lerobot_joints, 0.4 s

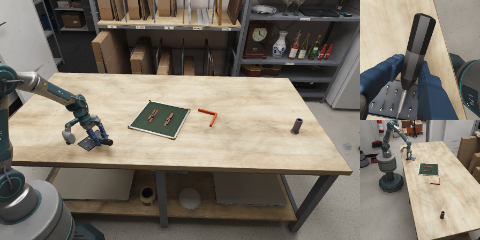R joints 24 18 123 -32 45 -58, 378 -256 52, -19 -33 -93, -85 52 -1, 33. Torso joints 11. Base. Camera -473 -708 926, 77 2 -63, 3 -100 1
{"j1.pos": 24.0, "j2.pos": 18.1, "j3.pos": 123.3, "j4.pos": -31.6, "j5.pos": 45.1, "j6.pos": -58.2, "grip.pos": 36, "t1.pos": 11.4, "forward.pos": 0.0, "left.pos": 0.0, "turn_left.pos": 0.0}

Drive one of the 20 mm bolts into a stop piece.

{"j1.pos": 24.7, "j2.pos": 20.5, "j3.pos": 119.1, "j4.pos": -27.6, "j5.pos": 51.2, "j6.pos": -62.4, "grip.pos": 1, "t1.pos": 11.4, "forward.pos": 0.0, "left.pos": 0.0, "turn_left.pos": 0.0}
